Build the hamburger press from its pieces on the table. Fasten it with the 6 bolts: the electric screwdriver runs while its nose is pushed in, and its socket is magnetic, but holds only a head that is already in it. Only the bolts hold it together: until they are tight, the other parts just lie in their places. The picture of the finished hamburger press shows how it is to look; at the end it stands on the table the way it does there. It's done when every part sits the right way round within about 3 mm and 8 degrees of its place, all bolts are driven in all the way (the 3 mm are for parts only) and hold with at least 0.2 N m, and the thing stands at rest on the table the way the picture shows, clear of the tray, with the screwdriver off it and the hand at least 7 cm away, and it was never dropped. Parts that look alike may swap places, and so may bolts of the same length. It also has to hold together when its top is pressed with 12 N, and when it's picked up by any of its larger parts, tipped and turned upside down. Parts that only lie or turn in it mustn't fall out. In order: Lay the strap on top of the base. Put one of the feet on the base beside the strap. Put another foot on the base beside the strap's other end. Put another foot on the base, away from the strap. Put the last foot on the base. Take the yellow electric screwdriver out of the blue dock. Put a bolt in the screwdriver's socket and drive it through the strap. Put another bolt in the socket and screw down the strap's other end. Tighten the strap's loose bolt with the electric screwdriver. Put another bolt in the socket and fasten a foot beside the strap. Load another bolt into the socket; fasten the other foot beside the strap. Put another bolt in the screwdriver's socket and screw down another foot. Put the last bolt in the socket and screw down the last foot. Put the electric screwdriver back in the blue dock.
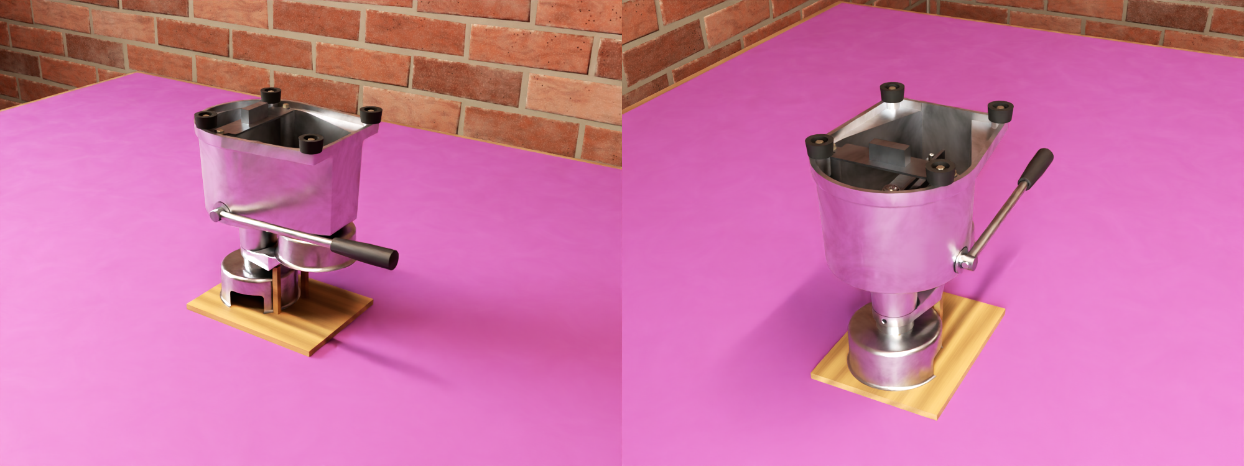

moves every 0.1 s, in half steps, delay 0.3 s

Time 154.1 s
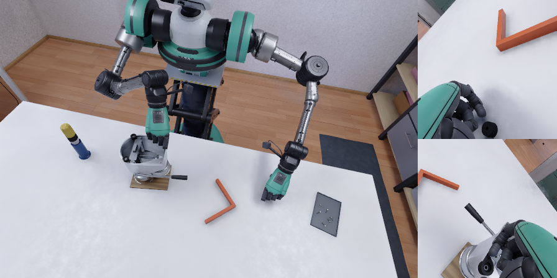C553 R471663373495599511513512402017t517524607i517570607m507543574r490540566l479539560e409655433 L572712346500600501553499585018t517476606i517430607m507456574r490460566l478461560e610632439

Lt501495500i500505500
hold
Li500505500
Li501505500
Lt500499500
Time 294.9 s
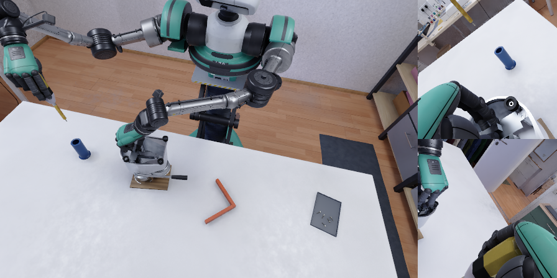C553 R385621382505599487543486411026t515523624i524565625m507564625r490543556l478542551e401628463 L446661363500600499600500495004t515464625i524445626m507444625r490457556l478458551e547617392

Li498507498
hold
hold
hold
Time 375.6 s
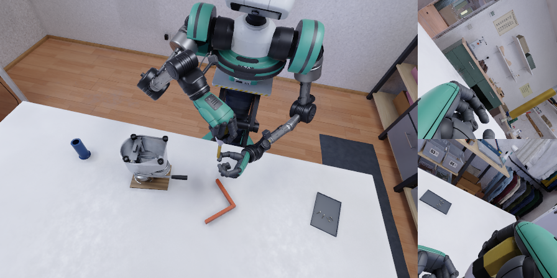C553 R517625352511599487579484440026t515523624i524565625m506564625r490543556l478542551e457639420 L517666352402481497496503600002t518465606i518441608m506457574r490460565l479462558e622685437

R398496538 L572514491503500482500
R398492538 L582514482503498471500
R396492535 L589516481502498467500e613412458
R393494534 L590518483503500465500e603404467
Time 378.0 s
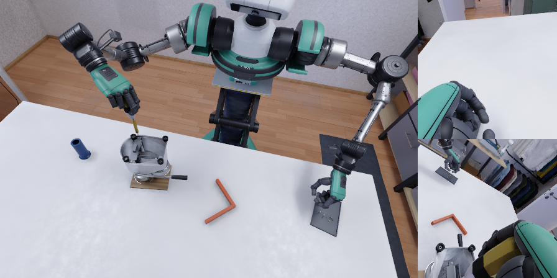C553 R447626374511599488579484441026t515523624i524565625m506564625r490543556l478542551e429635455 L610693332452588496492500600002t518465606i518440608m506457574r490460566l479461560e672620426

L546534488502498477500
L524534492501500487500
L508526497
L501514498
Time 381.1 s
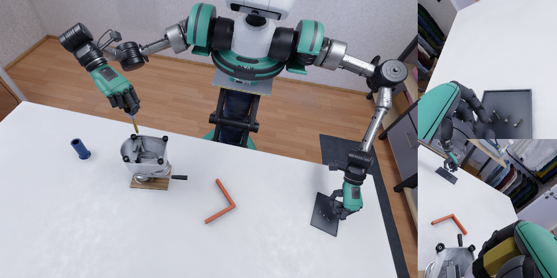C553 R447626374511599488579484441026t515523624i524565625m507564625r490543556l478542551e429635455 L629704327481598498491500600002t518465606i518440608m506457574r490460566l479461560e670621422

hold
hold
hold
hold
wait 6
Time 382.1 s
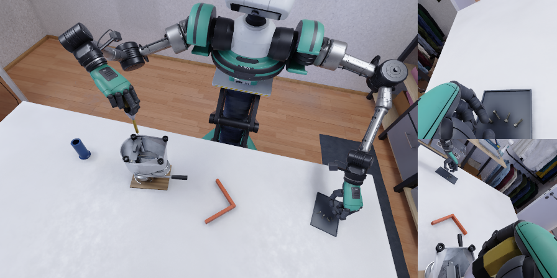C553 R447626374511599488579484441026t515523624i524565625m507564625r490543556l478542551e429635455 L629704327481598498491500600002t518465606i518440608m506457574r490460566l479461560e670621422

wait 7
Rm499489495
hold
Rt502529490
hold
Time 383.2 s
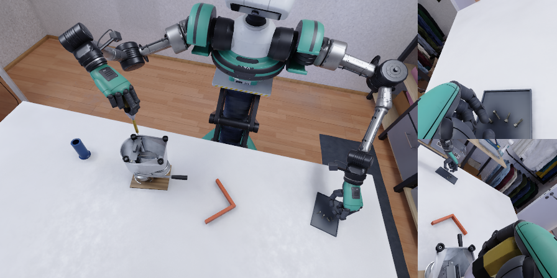C553 R447626374511599488579484441026t515523624i524565625m507564625r490543556l478542551e429635455 L629704327481598498491500600002t518465606i518440608m506457574r490460566l479461560e670621422

hold
Rt503528491
hold
hold
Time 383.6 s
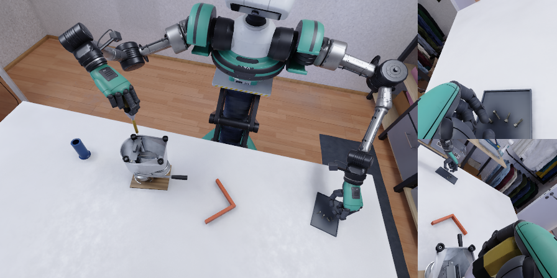C553 R447626374511599488579484441026t514524624i524565625m506564625r490543556l478542551e429635455 L629704327481598498491500600002t518465606i518440608m506457574r490460566l479461560e670621422

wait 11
Rt504528490
hold
Rt504528491
hold
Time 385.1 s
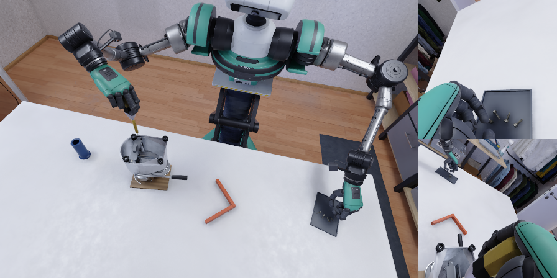C553 R447626374511599488579484441026t514524624i524565625m506564625r490543556l478542551e429635455 L629704327481598498491500600002t518465606i518440608m506457574r490460566l479461560e670621422

hold
hold
hold
hold
hold
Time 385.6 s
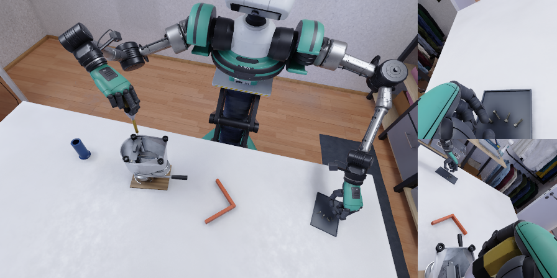C553 R447626374511599488579484441026t515523624i524565625m506564625r490543556l478542551e429635455 L629704327481598498491500600002t518465606i518440608m506457574r490460566l479461560e670621422

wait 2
R499498502
R499502502
R497504501
R500506500
R500506500
R502506501
R502506501
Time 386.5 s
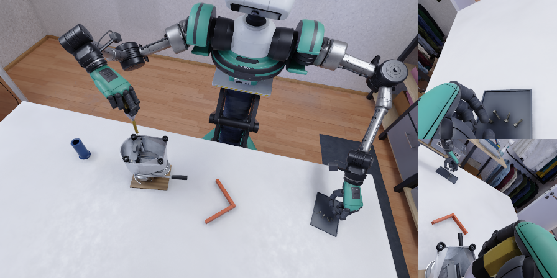C553 R447627374511599488579484441026t515523624i524565625m506564625r490543556l478542551e429636455 L629704327481598498491500600002t518465606i518440608m506457574r490460566l479461560e670621422

R501506503
R499504502
R500504500
R500504500
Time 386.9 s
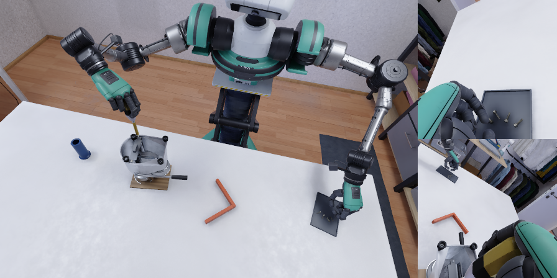C553 R447629374511599488579484441026t515523624i524565625m506564625r490543556l478542551e429637456 L629704327481598498491500600002t518465606i518440608m506457574r490460566l479461560e670621422

R500504500
R500502500
hold
R501496503
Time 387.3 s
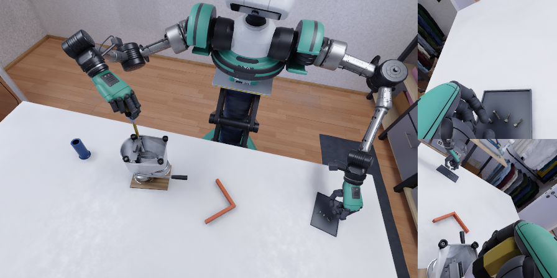C553 R447631374511599488579484441026t515523624i524565625m506564625r490543556l478542551e429637457 L629704327481598498491500600002t518465606i518440608m506457574r490460566l479461560e670621422

Rt503528491
R500498500
R500498500
hold
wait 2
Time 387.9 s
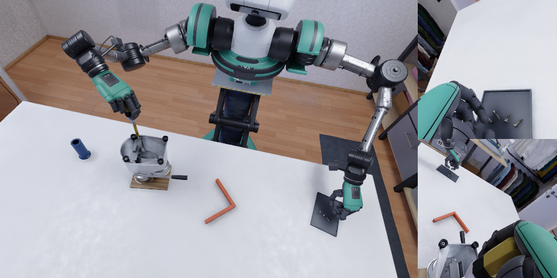C553 R447631374511599488579484441026t515523624i524565625m506564625r490543556l478542551e429637457 L629704327481598498491500600002t518465606i518440608m506457574r490460566l479461560e670621422

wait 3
Rt502529491
R499496502
R499492502
R501490503
hold
R502496501t504529490
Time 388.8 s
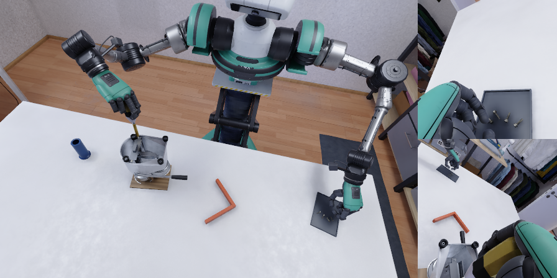C553 R447631374511599488579484441026t514523624i524565625m506564625r490543556l478542551e429637457 L629704327481598498491500600002t518465606i518440608m506457574r490460566l479461560e670621422

hold
hold
hold
Rt503528491
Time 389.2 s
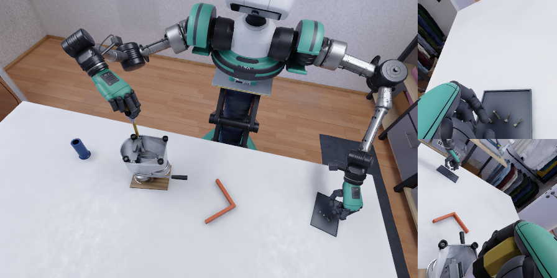C553 R447630374510599488579484441026t514523624i524565625m506564625r490543556l478542551e429637457 L629704327481598498491500600002t518465606i518440608m506457574r490460566l479461560e670621422

hold
hold
hold
hold
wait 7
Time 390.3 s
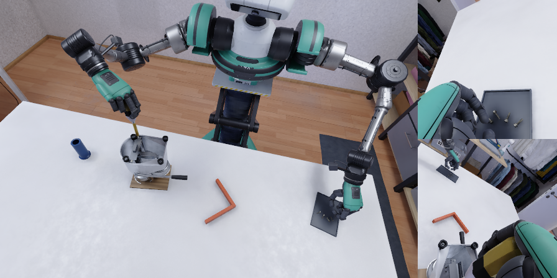C553 R447630374511599488579484441026t514524624i524565625m506564625r490543556l478542551e429637457 L629704327481598498491500600002t518465606i518440608m506457574r490460566l479461560e670621422

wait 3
R502500501
R502502501
R502502501
R501502503t504529491
R502500501
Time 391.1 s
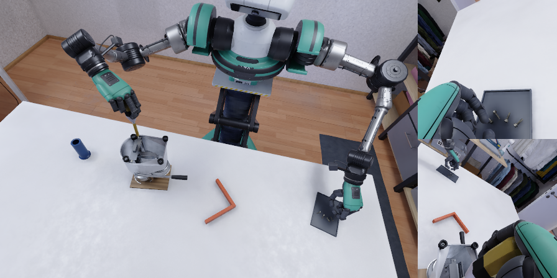C553 R447631374511599488579484441026t514524624i524565625m506564625r490543556l478542551e429637457 L629704327481598498491500600002t518465606i518440608m506457574r490460566l479461560e670621422

R500500500
R500500500
hold
R501502503
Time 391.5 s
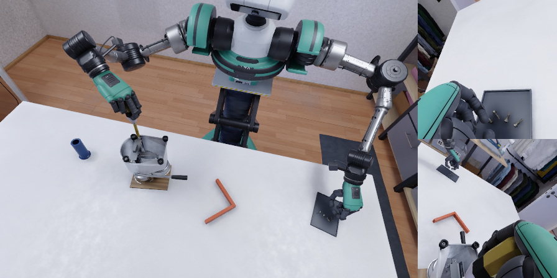C553 R447631374511599488579484441026t515523624i524565625m506564625r490543556l478542551e429638457 L629704327481598498491500600002t518465606i518440608m506457574r490460566l479461560e670621422

R502504501m500489496
R500504500
R500504500
R499504502
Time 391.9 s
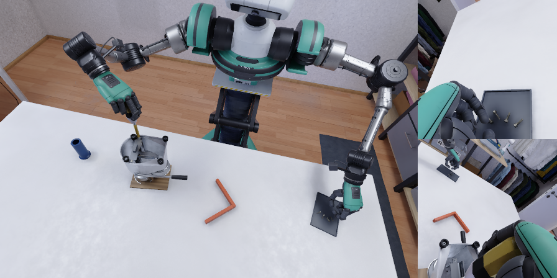C553 R447632374511599488579484441026t515523624i524565625m506564625r490543556l478542551e429638457 L629704327481598498491500600002t518465606i518440608m506457574r490460566l479461560e670621422

R500496500
R500496500
hold
hold
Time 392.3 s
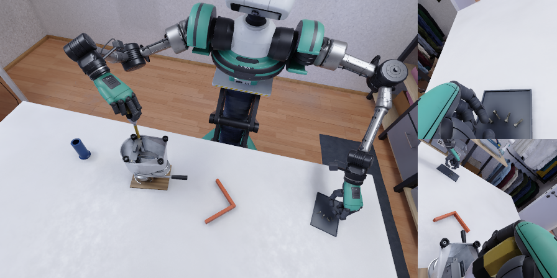C553 R447633374511599488579484441026t515524624i524565625m506564625r490543556l478542551e429638458 L629704327481598498491500600002t518465606i518440608m506457574r490460566l479461560e670621422

Rt503529490
hold
hold
hold
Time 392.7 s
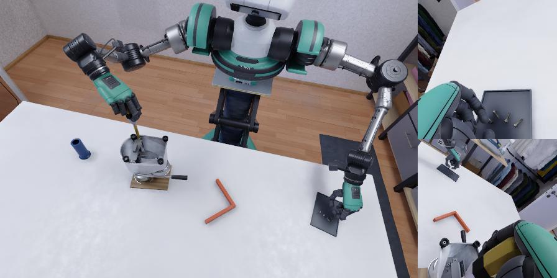C553 R447633374511599488579484441026t515524624i524565625m506564625r490543556l478542551e429638458 L629704327481598498491500600002t518465606i518440608m506457574r490460566l479461560e670621422

hold
Rm500489495
Rt503528491
hold
R502500501
R502506501
R500508500
R500510500
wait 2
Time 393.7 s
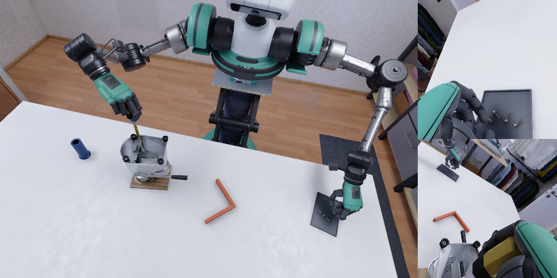C553 R447633374511599488579484441026t515524624i524565625m507564625r490543556l478542551e429638458 L629704327481598498491500600002t518465606i518440608m506457574r490460566l479461560e670621422

hold
R500508500
Ri497484495
hold
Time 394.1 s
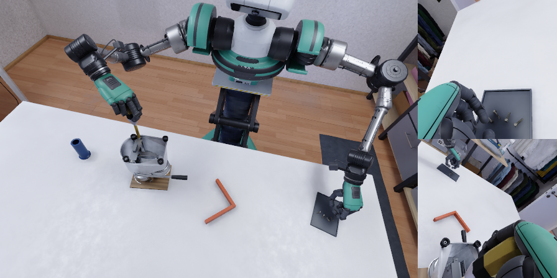C553 R447634374510599488579484441026t515524624i524565625m507564625r490543556l478542551e429639458 L629704327481598498491500600002t518465606i518440608m506457574r490460566l479461560e670621422

hold
hold
hold
hold
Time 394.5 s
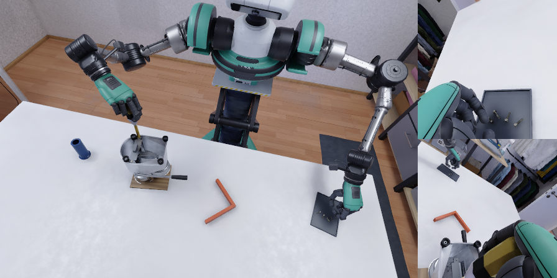C553 R447634374511599488579484441026t515524624i523565625m507565625r490543556l478542551e429639458 L629704327481598498491500600002t518465606i518440608m506457574r490460566l479461560e670621422

R498508499
hold
hold
Ri498484495
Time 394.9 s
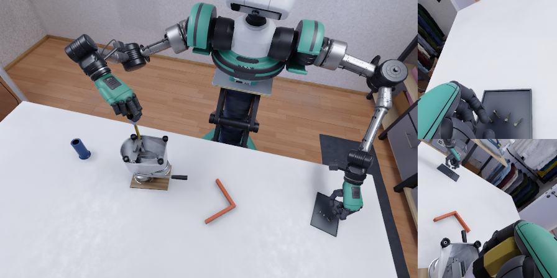C553 R447634374511599488579484441026t515524624i523565625m507565625r490543556l478542551e429639458 L629704327481598498491500600002t518465606i518440608m506457574r490460566l479461560e670621422

hold
R501508498
hold
hold
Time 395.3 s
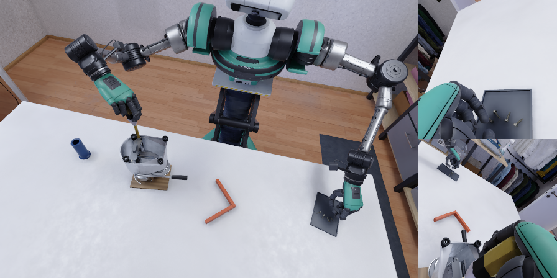C553 R447634374510599488579484441026t515524624i523565625m507564625r490543556l478542551e429639458 L629704327481598498491500600002t518465606i518440608m506457574r490460566l479461560e670621422

hold
hold
hold
hold
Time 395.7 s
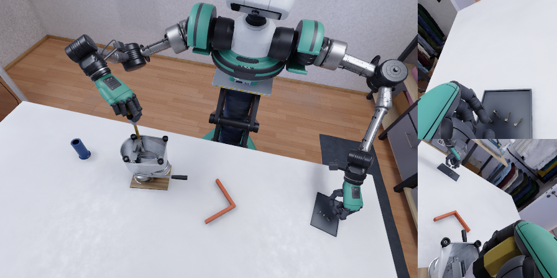C553 R447634374510599488579484441026t514524624i523565625m507565625r490543556l478542551e429639458 L629704327481598498491500600002t518465606i518440608m506457574r490460566l479461560e670621422

hold
hold
hold
hold
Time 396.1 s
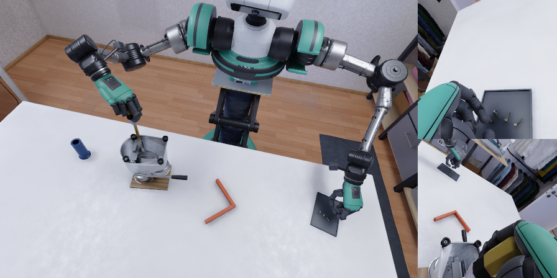C553 R447634374510599488579484441026t514524624i523565625m507565625r490543556l478542551e429639458 L629704327481598498491500600002t518465606i518440608m506457574r490460566l479461560e670621422

R500508500
hold
hold
hold
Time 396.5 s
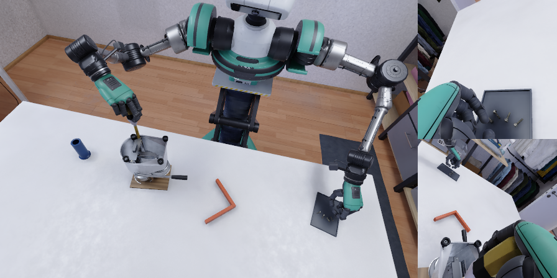C553 R447634374510599488579484441026t514524624i523565625m507565625r490543556l478542551e429639458 L629704327481598498491500600002t518465606i518440608m506457574r490460566l479461560e670621422

R499508497
hold
hold
R500508500
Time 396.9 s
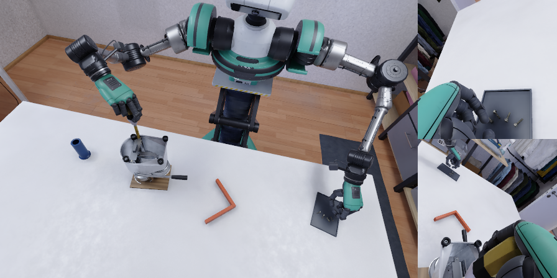C553 R447634374510599488579484441026t514524624i523565625m507565625r490543556l478542551e429639459 L629704327481598498491500600002t518465606i518440608m506457574r490460566l479461560e670621422

hold
hold
Ri498485495
R501508498
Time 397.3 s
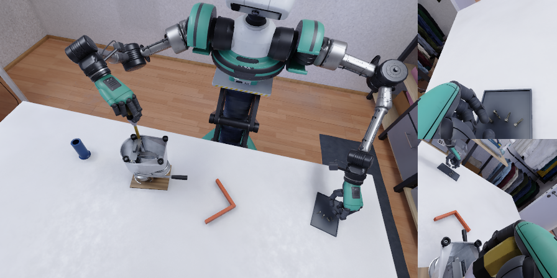C553 R447635374510599488579484441026t514524624i523565625m507565625r490543556l478542551e429639459 L629704327481598498491500600002t518465606i518440608m506457574r490460566l479461560e670621422

hold
hold
R500508500
hold
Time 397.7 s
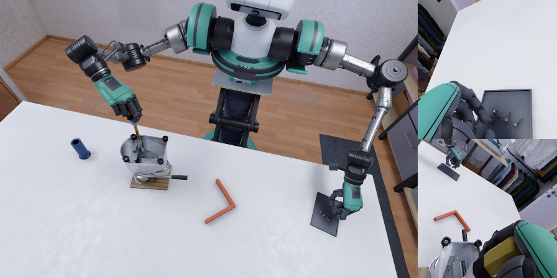C553 R447635374510599488579484441026t514524624i523565625m507565625r490543556l478542551e429639459 L629704327481598498491500600002t518465606i518440608m506457574r490460566l479461560e670621422

hold
hold
hold
hold
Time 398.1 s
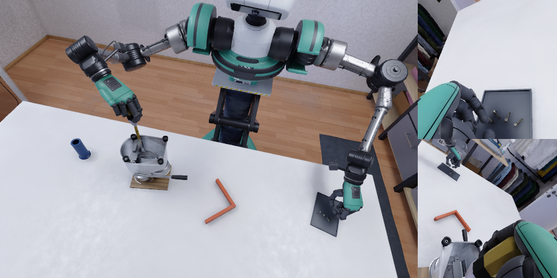C553 R447635374510599488579484441026t514524624i523565625m507565625r490543556l478542551e429639459 L629704327481598498491500600002t518465606i518440608m506457574r490460566l479461560e670621422

Rt504528491
R499508497
hold
hold
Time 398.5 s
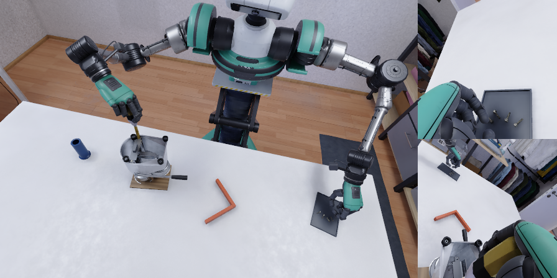C553 R447635374510599488579484441026t514524624i523565625m507565625r490543556l478542551e429639459 L629704327481598498491500600002t518465606i518440608m506457574r490460566l479461560e670621422

R500508500
hold
Rt509528491m499487495
Rt513528491
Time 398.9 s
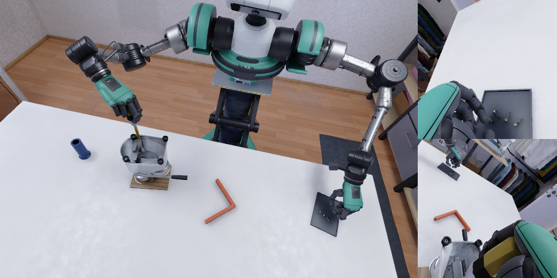C553 R447635374510599488579484441026t515524624i523565625m507565625r490543556l478542551e429639459 L629704327481598498491500600002t518465606i518440608m506457574r490460566l479461560e670621422

R499508497
hold
Rt505529490
Rm500489496
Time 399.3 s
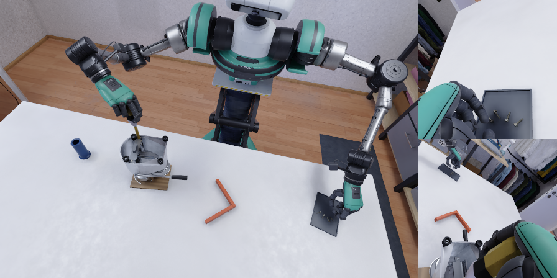C553 R447635374511599488579484441026t513524624i523565625m506565625r490544556l478542551e429639459 L629704327481598498491500600002t518465606i518440608m506457574r490460566l479461560e670621422

hold
Re522536476
R500506500
R501504498t504528491
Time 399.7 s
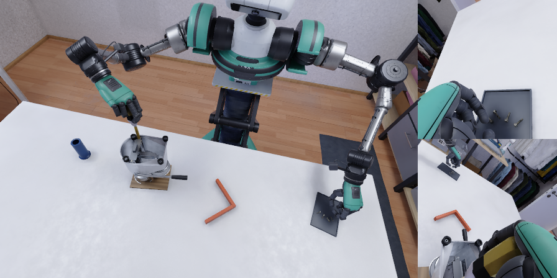C553 R447635374510599488579484441026t516524624i523565625m506564625r490544556l478542551e429639459 L629704327481598498491500600002t518465606i518440608m506457574r490460566l479461560e670621422

R500498500
R500490500
R500480500t503529491
R503466499
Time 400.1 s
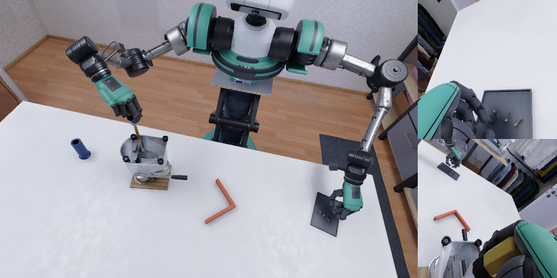C553 R447635374510599487579484441027t516524624i523566625m507565625r490544556l478542551e432643455 L629704327481598498491500600002t518465606i518440608m506457574r490460566l479461560e670621422

R504456501t503529490e492474493
R503466503
R499480504e492480505
Rt502529490
